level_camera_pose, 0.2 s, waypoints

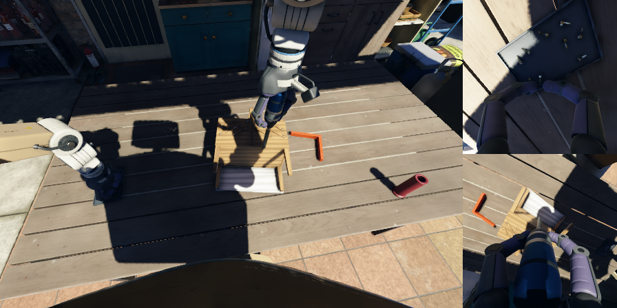R 96 338 336, 0 100 0, -87 0 -50, 23, tips 0 -21 145, 0 18 145. L -429 659 299, -8 100 2, 25 0 97, 9, tips 0 13 130, 0 -12 131. Base. Head 0 55. Camera 680, 0 82 57, 100 0 0
R524585334500600500413500450023t500500500i500500500 L393665325492600502525500597009t500500500i500500500 B500500500 E500500

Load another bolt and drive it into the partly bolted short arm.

R524584334500600500413500450008t500521491i500470485 L391668325483598504521500598011t500501500i500499500
